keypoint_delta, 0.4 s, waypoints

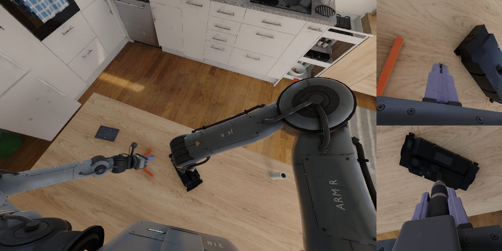R -12 649 59, -1 100 -3, -90 1 44, 30. L -223 794 105, 52 82 24, 83 -42 -37, 2. Base. Head 10 68. Camera 866, 0 93 38, 100 0 0

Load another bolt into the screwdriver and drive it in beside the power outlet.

R500499500474501512526500487 L573503447519482505521476527 B500500500 E501500
